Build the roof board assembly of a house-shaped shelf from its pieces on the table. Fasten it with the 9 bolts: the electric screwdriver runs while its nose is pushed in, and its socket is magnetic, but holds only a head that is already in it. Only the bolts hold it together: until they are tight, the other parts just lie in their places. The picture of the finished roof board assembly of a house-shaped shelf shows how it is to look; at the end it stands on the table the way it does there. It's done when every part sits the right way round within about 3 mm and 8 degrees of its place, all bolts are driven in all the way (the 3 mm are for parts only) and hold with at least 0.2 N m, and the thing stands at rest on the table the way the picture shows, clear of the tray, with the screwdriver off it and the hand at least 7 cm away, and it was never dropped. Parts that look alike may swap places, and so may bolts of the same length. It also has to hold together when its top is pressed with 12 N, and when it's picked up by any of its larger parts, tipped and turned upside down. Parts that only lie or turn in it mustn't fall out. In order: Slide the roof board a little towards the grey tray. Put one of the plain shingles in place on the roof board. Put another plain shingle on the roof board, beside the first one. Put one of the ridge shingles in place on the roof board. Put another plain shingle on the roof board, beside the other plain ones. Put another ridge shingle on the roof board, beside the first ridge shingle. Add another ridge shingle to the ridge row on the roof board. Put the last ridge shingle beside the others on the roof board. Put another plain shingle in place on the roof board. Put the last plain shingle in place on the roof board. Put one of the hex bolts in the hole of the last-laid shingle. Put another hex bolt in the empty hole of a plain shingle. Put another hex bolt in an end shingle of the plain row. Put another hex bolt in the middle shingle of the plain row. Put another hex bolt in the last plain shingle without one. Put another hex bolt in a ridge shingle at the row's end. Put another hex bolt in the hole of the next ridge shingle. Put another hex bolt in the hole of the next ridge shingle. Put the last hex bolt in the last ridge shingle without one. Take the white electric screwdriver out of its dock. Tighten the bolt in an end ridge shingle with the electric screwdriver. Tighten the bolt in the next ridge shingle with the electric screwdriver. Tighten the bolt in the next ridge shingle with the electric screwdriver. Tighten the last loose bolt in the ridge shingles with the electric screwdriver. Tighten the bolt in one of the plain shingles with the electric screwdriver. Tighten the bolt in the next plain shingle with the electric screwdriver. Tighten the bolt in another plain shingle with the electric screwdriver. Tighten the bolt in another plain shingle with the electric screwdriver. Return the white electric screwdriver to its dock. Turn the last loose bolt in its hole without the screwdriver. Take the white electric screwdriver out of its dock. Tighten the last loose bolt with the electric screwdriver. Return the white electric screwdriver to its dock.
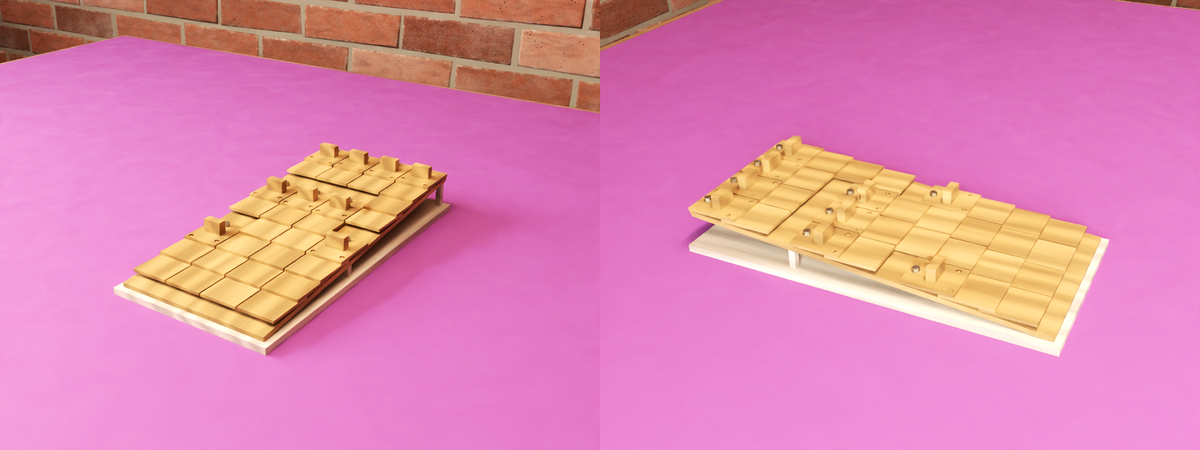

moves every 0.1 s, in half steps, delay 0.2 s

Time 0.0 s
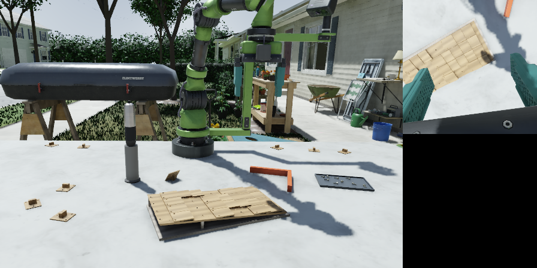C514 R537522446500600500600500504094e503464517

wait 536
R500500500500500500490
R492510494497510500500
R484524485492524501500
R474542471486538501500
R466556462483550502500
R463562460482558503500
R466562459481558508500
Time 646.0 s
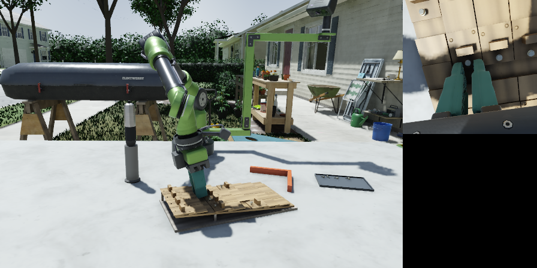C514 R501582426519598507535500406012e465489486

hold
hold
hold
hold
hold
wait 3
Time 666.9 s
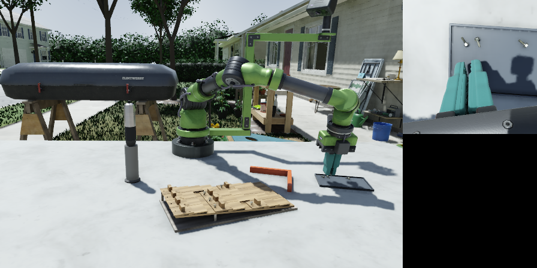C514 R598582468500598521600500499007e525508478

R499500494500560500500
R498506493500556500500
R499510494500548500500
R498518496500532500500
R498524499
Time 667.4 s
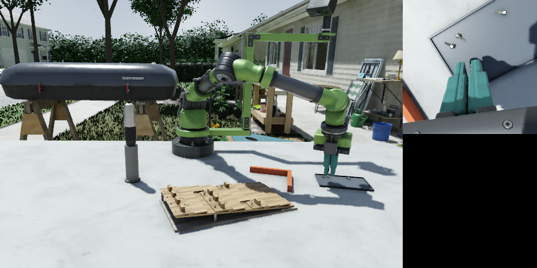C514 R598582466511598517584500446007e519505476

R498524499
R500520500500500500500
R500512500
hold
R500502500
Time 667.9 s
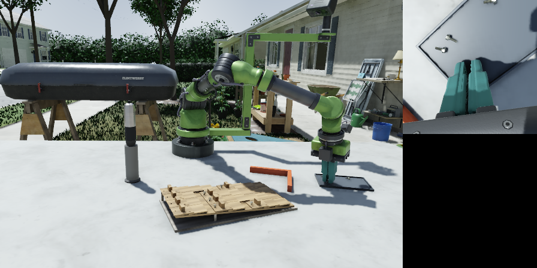C514 R597588466514598516576500435007e518507476

hold
hold
R500500500500500500515
R500500500500500500505
hold
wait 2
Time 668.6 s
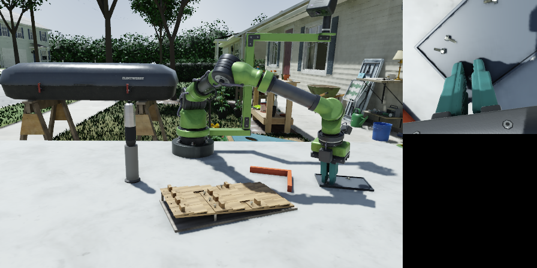C514 R598589466514598516576500435019e519507476

hold
hold
R498494499499500502500
R497486497497500503500
R492488491490500510500
R484498482478500518500e520482516
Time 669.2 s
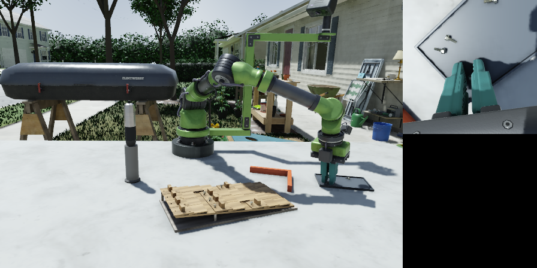C514 R597588466513598515576500435012e519507476

R482502480471502526500
R487500487467504527500
R495496493466504529500
R500494497466504532500
R501494498466506532500
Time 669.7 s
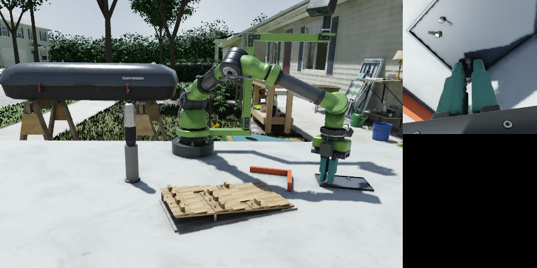C514 R594587462496600495575500434012e526502482

R502494501466506532500
R500494503466506532500
R500494503466504532500
R500496503468504533500
R502496504469506532500
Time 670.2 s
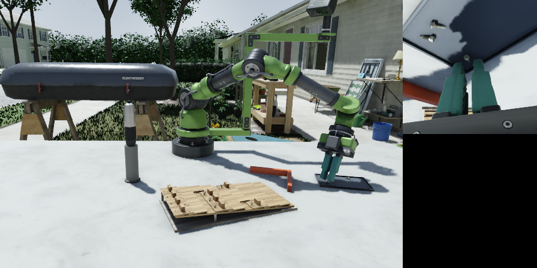C514 R594585462467588466571500430012e544503496

R503498503473504527500e548552542
R502498501478504524500
R500504500486502517500e520540514
R500510500492500509500
R498510499
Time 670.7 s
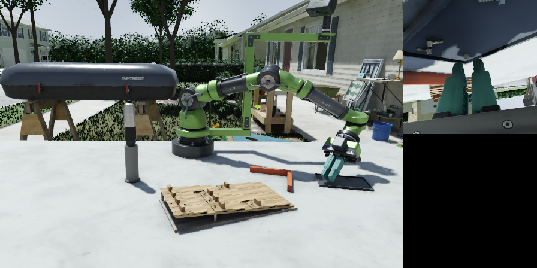C514 R594584463444564448568500427012e558515508

hold
hold
hold
hold
hold
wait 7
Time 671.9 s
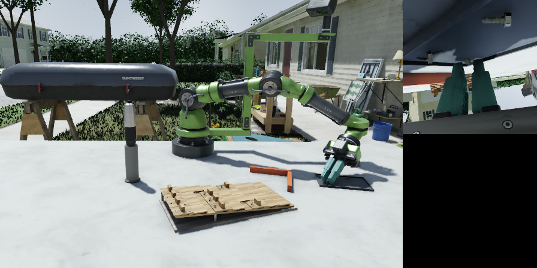C514 R594586463441560446568500427012e559518509

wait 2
R500500500500498500500e495498491
R500500500500494500500
R500500500500494500500
R500500500500494500500
R501500498500492500500e493494489
R500502500500492500500
R500502500500494500500
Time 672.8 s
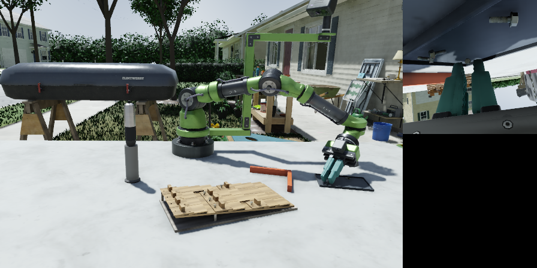C514 R594586463444560443571500430012e558517507

R498502499500496500500
R500504500
R500506500
hold
R499504502500498500495
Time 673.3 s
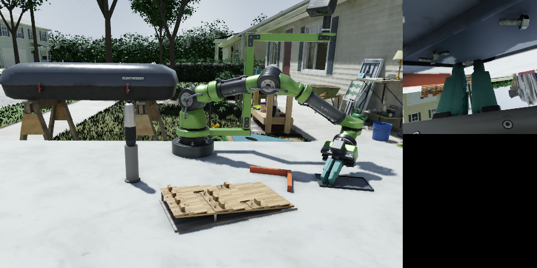C514 R594586462447560441574500433012e557516505

hold
hold
R500504500
hold
hold
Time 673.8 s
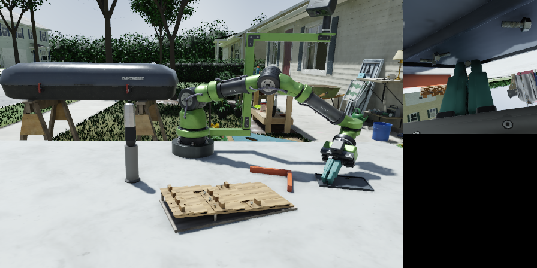C514 R594586463447560440575500434007e557515505

R500504500500500500497
hold
hold
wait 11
R500492500
R499476502
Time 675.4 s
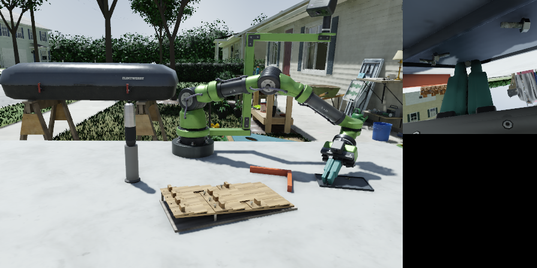C514 R594586462447560440575500434006e557516506

R498448499501502498500
R495426496
R472424490507504495500
R439438483512506489500
R416458480514510486500
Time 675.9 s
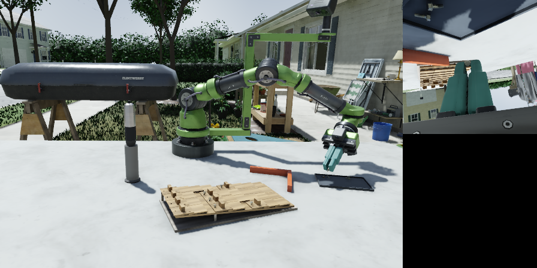C514 R593574462447561441575500433006e555509506

R406476480518512484500e400432449
R402488477520512482500
R404492476518512481500
R402494474518512481500
R402494472516512480500e391460481
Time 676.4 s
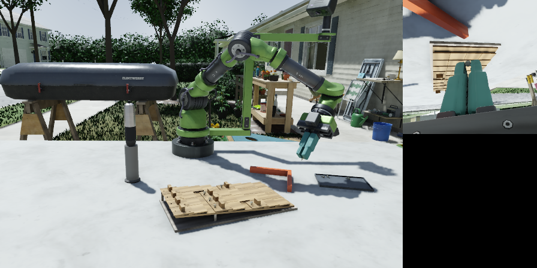C514 R570566456453577456568500427006e531489495

R402494469516512480500
R401492466516512480500
R405494461518512478500
R410498455518512478500
R414502448516512480500e420504494
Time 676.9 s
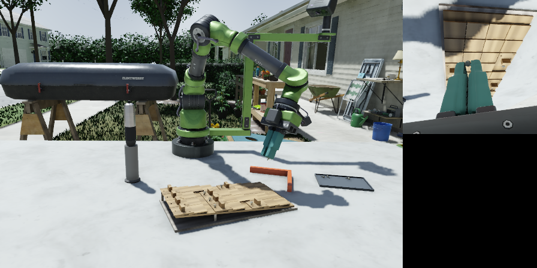C514 R543564448465590474560499420006e503478492

R416504442514512480500
R416506439512512479500
R415508436512510479500
R418508439512510479500e437534479
R423506440512510479500
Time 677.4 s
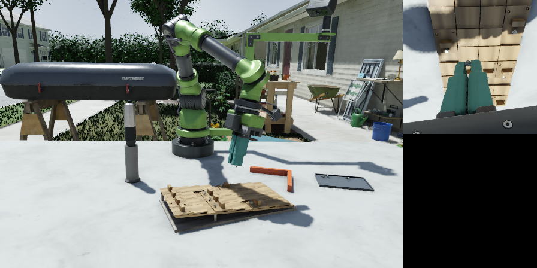C514 R520565433483598490551500414006e481478491

R425506437511510478500
R428508433511512478500
R426510432511512478500
R429510432509510479500
R435512437508508481500
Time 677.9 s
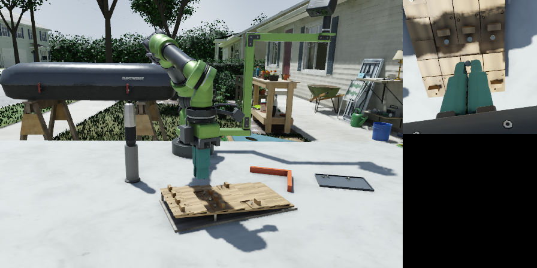C514 R499567415503600502541500409006e467490485

R446516443507508482500
R466528459504506488500
R484538479
R495532493498500499500
R498518499
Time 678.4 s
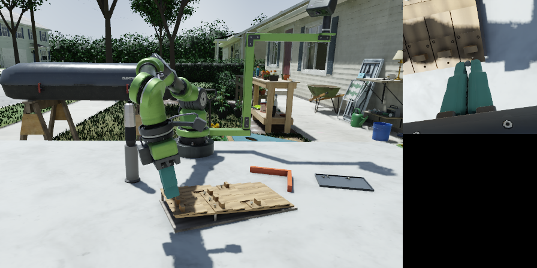C514 R486572402519598508535501406006e466507475

R498508499
R498506499
hold
hold
hold
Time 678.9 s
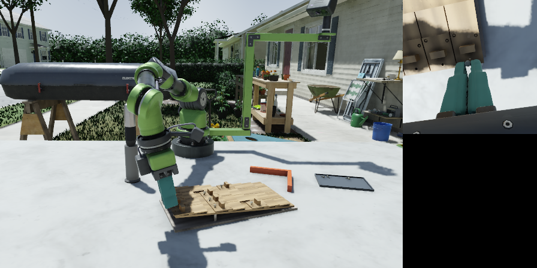C514 R485576401519598507535500406006e466510474

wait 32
R503502500
R503506500e496508499
R504512498
R501512498
R500508500
R500506500
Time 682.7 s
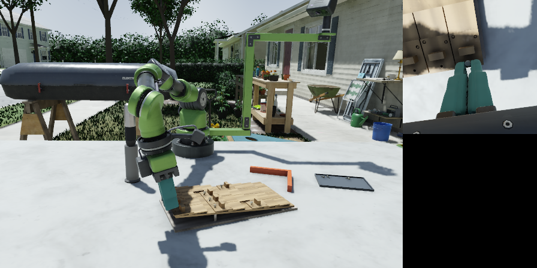C514 R485578401519598507535500406006e465511473

R500506500
R500506500
R498506499
hold
hold
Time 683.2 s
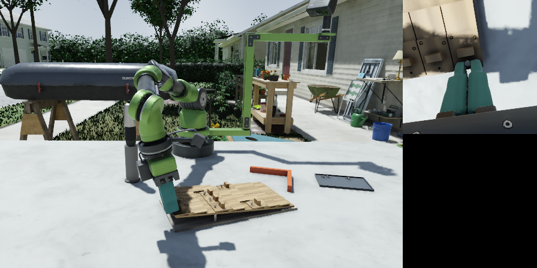C514 R485579401519598507535500406006e465512473

hold
hold
hold
hold
hold
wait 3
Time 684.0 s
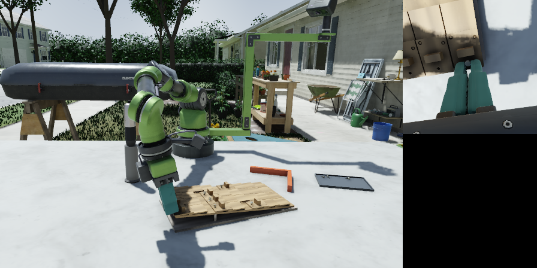C514 R485580401519598507535500406006e465512473

hold
hold
hold
hold
hold
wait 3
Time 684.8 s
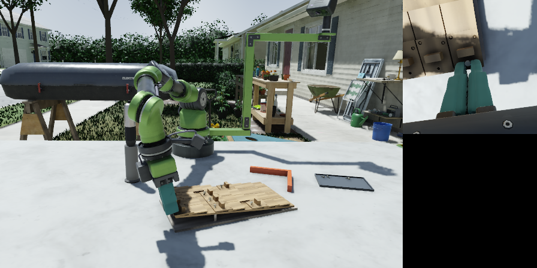C514 R485580401519598507535500406006e465512473

hold
hold
hold
hold
hold
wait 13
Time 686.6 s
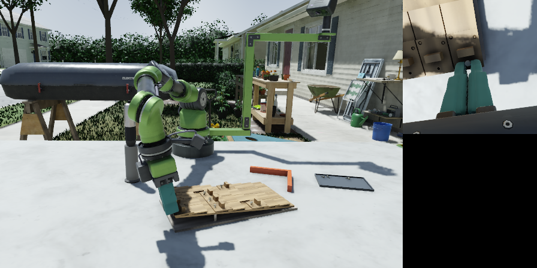C514 R485580401519598507535500406006e465512473

R498502499500500500506
hold
R498500499
hold
hold
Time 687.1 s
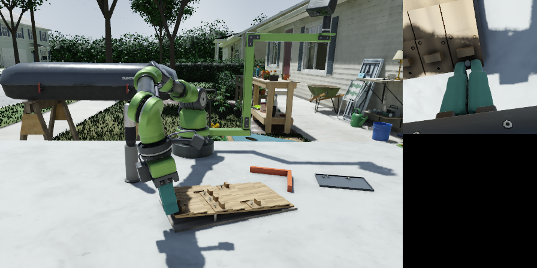C514 R485580401519598507535500406012e465513473

hold
hold
hold
hold
hold
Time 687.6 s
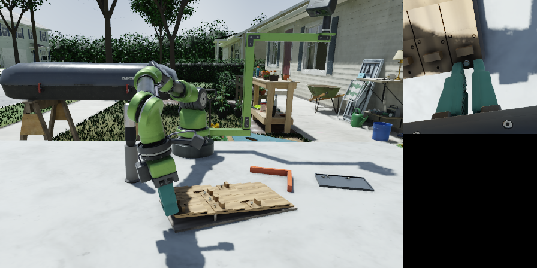C514 R485580401519598507535500406012e465513473

hold
hold
hold
hold
hold
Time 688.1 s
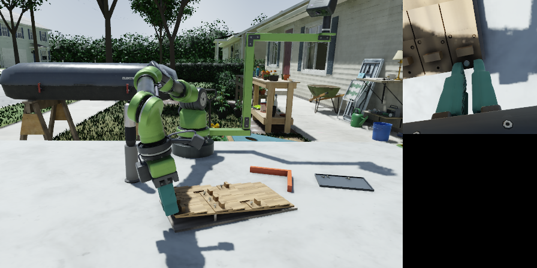C514 R485580401519598507535500406012e465513473

hold
hold
hold
hold
hold
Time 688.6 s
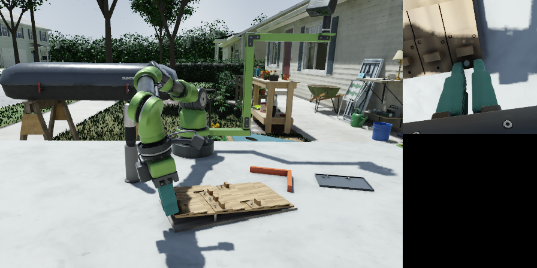C514 R485580401519598507535500406012e465513473

hold
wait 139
R499492502
R497478500500500500503
R499458507500496500500
R505442519500486500500
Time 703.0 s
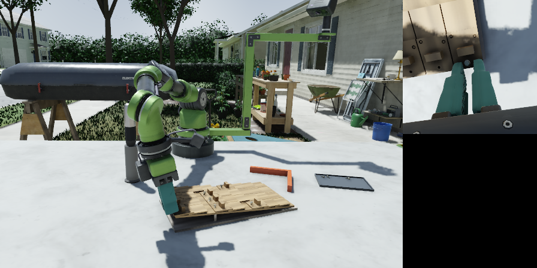C514 R485579401519598507535500406012e465512473

R514450540500468500500
R523474560500450500496
R530492571500440500500e476460532
R534498572500438500500
R534496572502436501500
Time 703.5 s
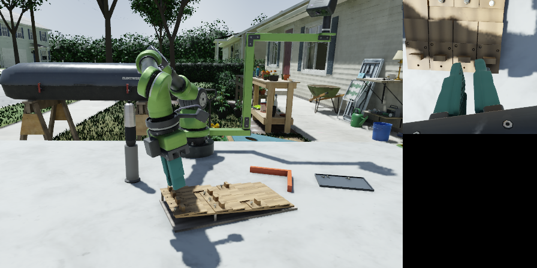C514 R488568411516598512560500420014e464502478

R533494573503436500500
R532494578501438498500
R531498579501438498500e490470531
R532498578502438501500
R530496574502438501500
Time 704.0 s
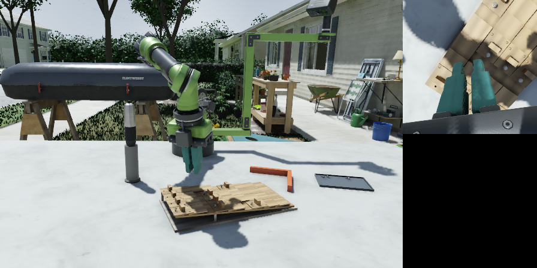C514 R497567431507598519595500467011e460491487

R529496572500436500500e500474526
R527496571501436498500
R527496568503438500500
R529498562502438501500e507482516
R533500555500438500500
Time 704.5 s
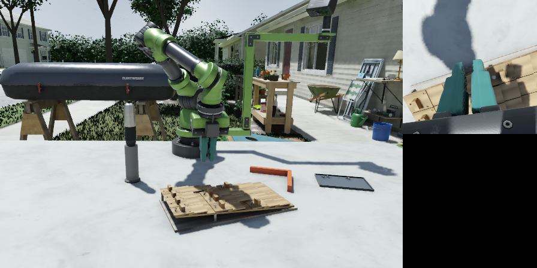C514 R505566451495598520596500526011e460484494

R535500552501438498500
R538498549500438500500
R543496545500438500500e518492500
R544496541500438500500
R545498537502438501500
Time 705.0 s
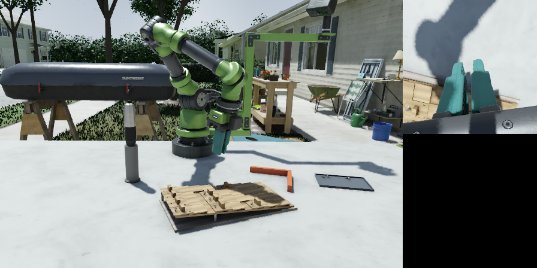C514 R514566465485598514570500572011e464479498

R550500530502438501500
R553502527501438498500e529506480
R554504523501438498500
R555504521500438500500
R559504517500438500500
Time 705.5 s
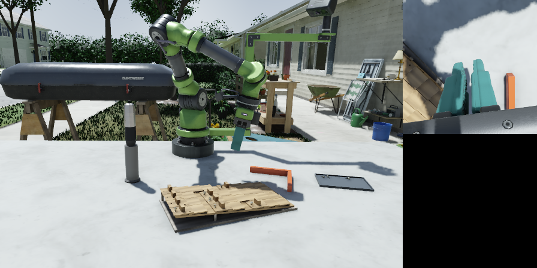C514 R528566475480598503512500599011e471478495

R564502511500438500500e543510479
R569502507501440498500
R571506504501438498500
R574506501498438499500
R574506498498438499500e552518481
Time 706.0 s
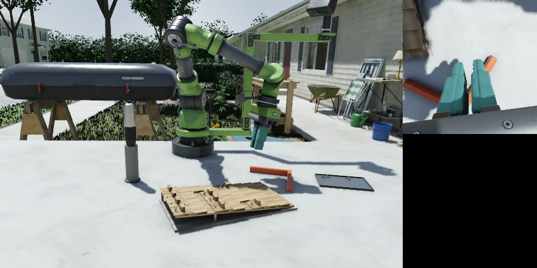C514 R545567478481598491455499589011e483480489

R575506497500438500500
R578508496500438500500
R579508495501438498500
R579506492501438498500e547526487
R580506490498438499500
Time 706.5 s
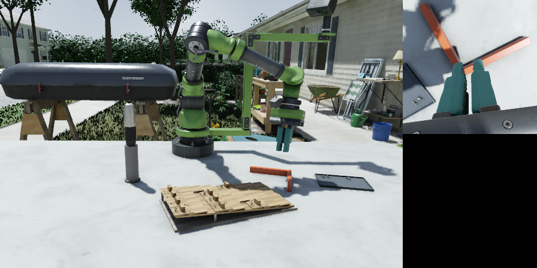C514 R566569478489598482413499549011e498484485

R583508493498436499500
R585506494500436500500
R582504495501438498500e546532491
R582506492500438497500
R583508490500436497500
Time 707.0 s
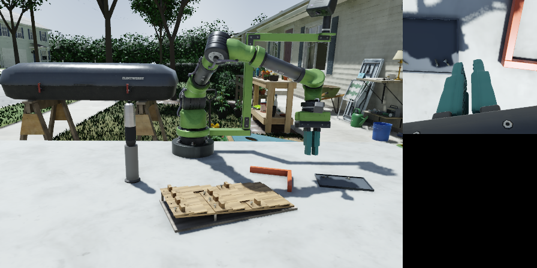C514 R588571476501598480400499492011e512491482

R585510494498436499500
R582510497500438500500e553542502
R570522500500448500500
R548542498500462497500
R527548496500478497500
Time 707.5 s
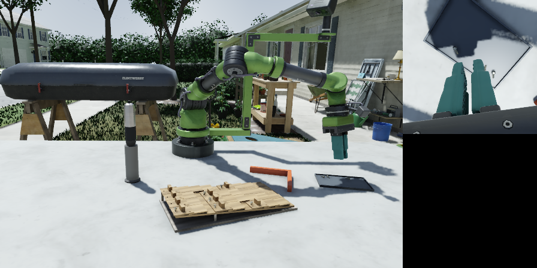C514 R609573474511598483418499442011e526501482

R510540498500490500500
R503526500
hold
hold
hold
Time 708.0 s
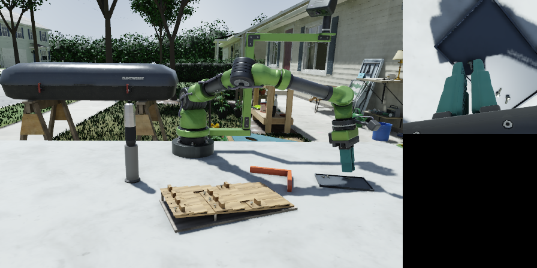C514 R616583474515598486431500427011e531509481

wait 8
R501502498
R508510491
R513518487
R512520489500498500500
R507516495
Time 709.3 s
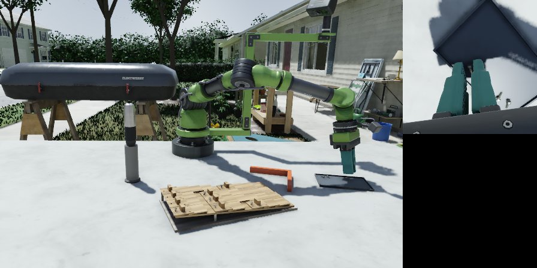C514 R617584472515598486431500428011e532510481

R501514498
R500512500
R500508500
hold
R500500500500500500497
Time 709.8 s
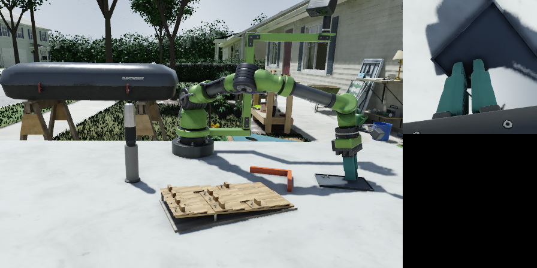C514 R618588472515598486432500427011e534513481

hold
hold
hold
R500500500500500500497
hold
hold
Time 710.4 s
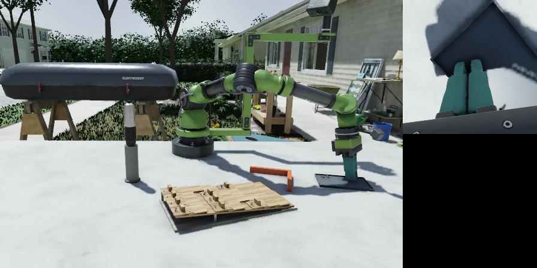C514 R618589472515598486432500427007e534513481

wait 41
R500490500
R498478499500502500500
R497470497498510499500e493490499
R495474496500522500500
R492484494500538500500
